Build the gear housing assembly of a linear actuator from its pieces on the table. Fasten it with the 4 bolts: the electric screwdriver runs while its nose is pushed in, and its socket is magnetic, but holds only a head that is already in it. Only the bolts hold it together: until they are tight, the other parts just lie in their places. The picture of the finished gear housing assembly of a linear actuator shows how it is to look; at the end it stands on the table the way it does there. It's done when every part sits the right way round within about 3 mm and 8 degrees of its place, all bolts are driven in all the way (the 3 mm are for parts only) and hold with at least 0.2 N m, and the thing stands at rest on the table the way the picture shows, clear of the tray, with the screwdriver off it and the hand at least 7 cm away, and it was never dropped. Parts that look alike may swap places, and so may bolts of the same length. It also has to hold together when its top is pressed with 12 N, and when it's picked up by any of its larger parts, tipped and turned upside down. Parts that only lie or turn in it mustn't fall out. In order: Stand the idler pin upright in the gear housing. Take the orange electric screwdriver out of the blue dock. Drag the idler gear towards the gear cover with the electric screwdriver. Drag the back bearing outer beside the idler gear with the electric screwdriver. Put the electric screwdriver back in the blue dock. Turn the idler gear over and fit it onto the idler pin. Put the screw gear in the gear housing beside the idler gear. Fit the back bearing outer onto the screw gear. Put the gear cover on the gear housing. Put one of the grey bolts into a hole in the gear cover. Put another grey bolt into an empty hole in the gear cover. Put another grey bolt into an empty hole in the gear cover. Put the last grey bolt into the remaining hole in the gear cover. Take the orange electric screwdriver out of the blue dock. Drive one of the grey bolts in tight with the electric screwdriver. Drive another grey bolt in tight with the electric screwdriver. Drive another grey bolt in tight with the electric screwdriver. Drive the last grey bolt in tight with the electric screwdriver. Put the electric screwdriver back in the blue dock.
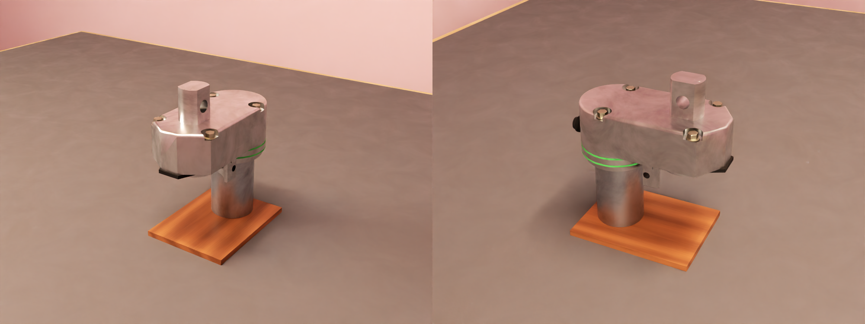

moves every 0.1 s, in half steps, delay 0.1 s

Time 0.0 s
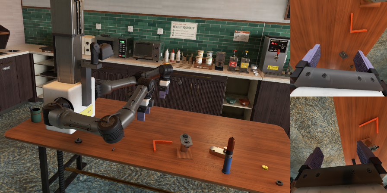C519 R510640564500600499527501596094e472629501 L542637656500600500472500404094e500628714

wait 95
B500500501
B500497508
B500493521
B500488536
B500484548
B499480559
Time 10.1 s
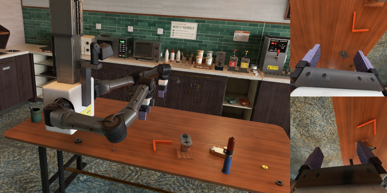C519 R511640568500600499521501598094e478629503 L539637662500600500478500403094e493628717

B498478568
B497476573
B495475575
B494475576
B493477573
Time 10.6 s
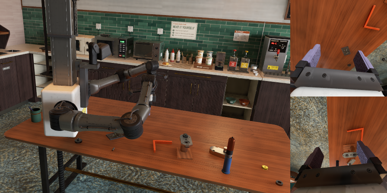C519 R514640586500600499497502600094e497629514 L517637683500600500502500400094e459628726

B492479567
B492483557
B493487546
B495490534
B497494520
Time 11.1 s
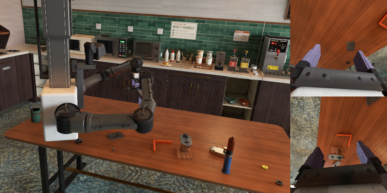C519 R509640603500600498474502596094e509629530 L490637698500600500525500403094e424628727

B498498509
B498498510
B497494523
B494489538
B490486551
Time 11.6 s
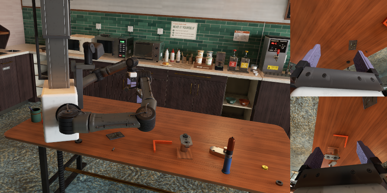C519 R507640608501600499467501595094e512629535 L482637702500600500531500405094e414628726

B488484561
B486482569
B484481574
B482481577
B481483576
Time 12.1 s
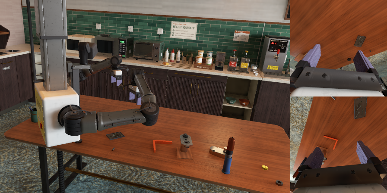C519 R495640623501600499447501585094e516629553 L449637709500600500552500415094e377628717

B482485572
B483487565
B485490557
B487493545
B491495533
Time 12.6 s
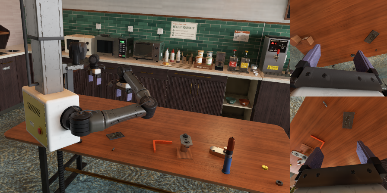C519 R475640636501600499427502569094e513629574 L409637708500600500572500430094e337628698

B495497518
hold
hold
hold
hold
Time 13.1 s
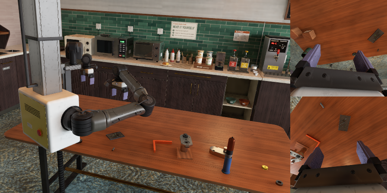C519 R469640639501600499423502564094e511629579 L399637707500600500576500435094e328628692

hold
hold
hold
hold
hold
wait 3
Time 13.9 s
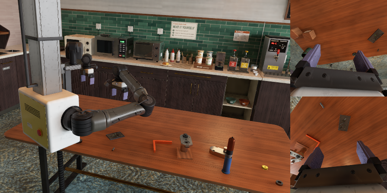C519 R469640639501600499423501564094e511629579 L399637707500600500576500435094e328628692

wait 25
R500502500500498500500 L501498502
R501510497500486500500e505494491 L503486512507496497500e497484497
R499520494500472500500e512486482 L504472524515492494500e491468495
R500532489500456500500e516476471 L505452542527488486500e485456491
R501542487502446499490e518468466 L507436553536484478500e482450488
R503548486502442499500e518472466 L506424554543480473500
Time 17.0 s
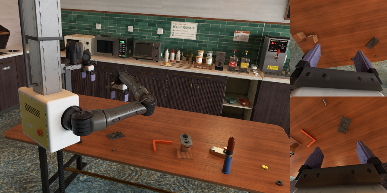C519 R469646638502600500410501544094e513626576 L400630713507599514580503441094e327622691

R503546486500442500482 L500418546545478472500
R501546487500442500500e511518485 L494422531539482475500
R500546485500442500480 L487430516532486478500
R500540485502442499500 L487448505521490482500
R502540484500442500490 L492466501513494490500
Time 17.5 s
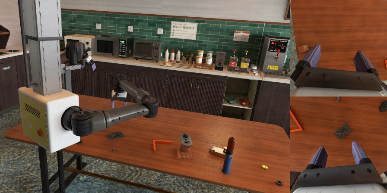C519 R469658634501600502400501491069e517627570 L398611721522585548589502455094e321615689

R503540486499442498500 L496484502507498495500
R501540487501442497492
R498538486502440499500
R499536483500440500492
R501536482499442498500e506516484
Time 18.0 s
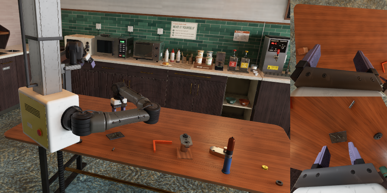C519 R469668630501600503419502441048e519635567 L397608721525582552590500457094e320614688

R499536483501442497493
R497536482501442497500
R498538479499442498492
R498532479499442498500
R498530481500442500494
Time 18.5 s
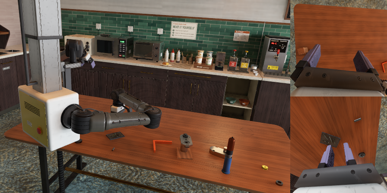C519 R468678625500600504461504408030e520640562 L397608721525582552590500457094e319613688

R498532481500442500500
R498532479501442497500
R496532476501440497500
R496532476501440497500
R496532476499442498500
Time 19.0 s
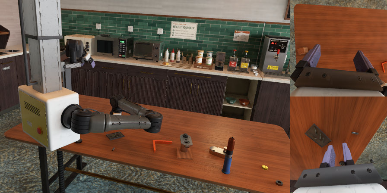C519 R467686619499600504514504401024e522644558 L397608721525582552590500457094e319613688

R495530474499442498500
R495532474501442497500
R495534472501442497500
R493536473499442498500
R494538475498442496500
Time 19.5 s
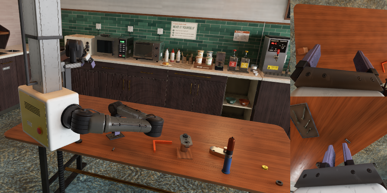C519 R466695612499600504563504423024e523648553 L398608721525582552590500457094e319613688

R495542478500442496500
R495546483501442497500
R496550486499446498500
R499548492499456498500
R501540497501474497500
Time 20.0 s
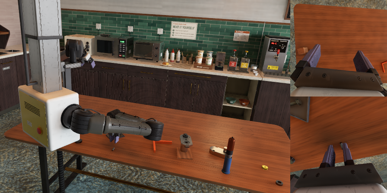C519 R464707607499600504593502464024e523652549 L398608721525582552590500457094e319613688

R502530499
R500516500
hold
hold
hold
hold
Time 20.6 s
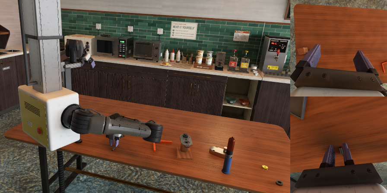C519 R464712607500600504596501470024e523655549 L398608721525582552590500457094e319613688

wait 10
R503506501498496501500
R506514504
R506520504501496502500
R503520503
R503520501
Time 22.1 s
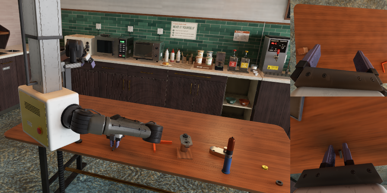C519 R465715607499600504596502473024e523656549 L398608721525582552590500457094e319613688

R501518502
R500510500
hold
R500504500500500500494
hold
hold
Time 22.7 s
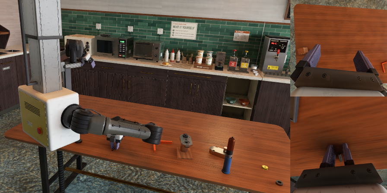C519 R466718608499600504596502473024e522658548 L398608721525582552590500457094e319613688

R500502500500500500504
R496502500500500500504
hold
R498502501501500502497
hold
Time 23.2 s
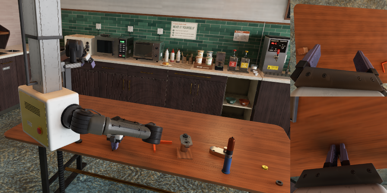C519 R466718607500600504596501473009e522658549 L398608721525582552590500457094e319613688

R500502500500500500497
hold
hold
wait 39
R498492501
R498476501
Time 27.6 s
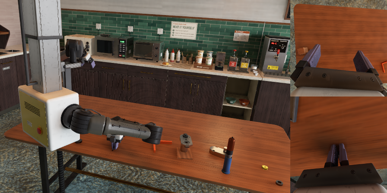C519 R466718607499600504596502473008e522658549 L398608721525582552590500457094e319613688

R504456500503502497500
R516444502503508492500
R541442504504514483500
R572444511507518475500
R596458516511522469500
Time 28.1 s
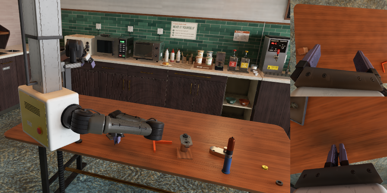C519 R471706608508599506594494467008e524652548 L397608721525582552590500457094e319613688

R609474517512524467500
R613484515514526466500
R613486515517526464500
R615486510520526461500
R616482507524528459500
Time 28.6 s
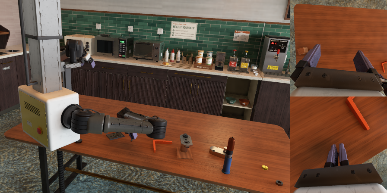C519 R500700613540591513579473445008e527645541 L397608721525582552590500457094e319613688

R617476505526528459500
R616472503529526460500
R615468499530522459500
R612464494533522460500
R611460490535520459500e502494464
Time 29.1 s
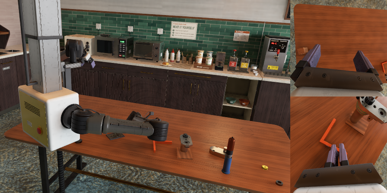C519 R531692613573565520552467421008e528643532 L398608721525582552590500457094e319613688

R607456487536518461500
R604452484534514462500
R602450480535512464500
R598444476535510464500
R594442471533508466500
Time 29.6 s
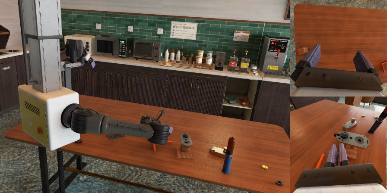C519 R559680609593530523529481406008e528643523 L397608721525582552590500457094e318613688

R591454468531504470500
R586472468527502471500
R566500472522502475500e499510487
R539530484516500482500
R516540496511500491500
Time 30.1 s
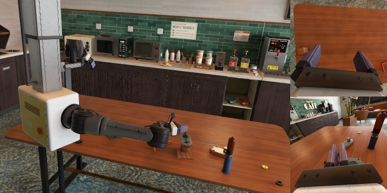C519 R580673602597500522522498403008e527644515 L398608721525582552590500457094e319613688

R504536500505500496500
R501522502
hold
hold
hold
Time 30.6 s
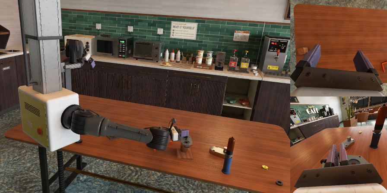C519 R582679602597496523523500403008e527647517 L398608721525582552590500457094e319613688

hold
hold
R500500500
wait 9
R500504500498500510500
R501506502495500519500
R503506501495500524500
R505506502496500526500
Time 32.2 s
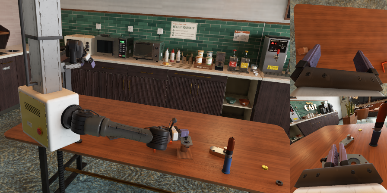C519 R582680602597503522522500403008e527647516 L397608721525582552590500457094e319613688

R507508501494500527500
R508506503495500524500
R507504501497500514500
R504504500498500505500
hold
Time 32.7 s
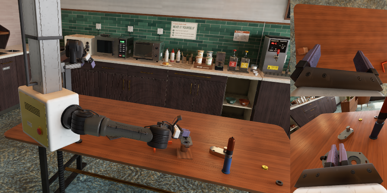C519 R583681602595524522522501403008e528644516 L398608721525582552590500457094e319613688

R500504500
hold
R503502501501500497500
R500500500503500492500
R497500499503500488500
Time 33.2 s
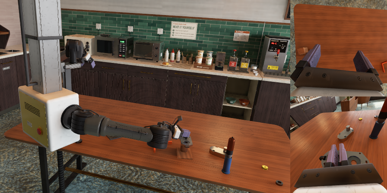C519 R584682602595524522522501403008e528644516 L398608721525582552590500457094e319613688

R495500498503500481500
R493500499504500479500
R493500499506500478500
R493500499504500479500
R495502498503500481500
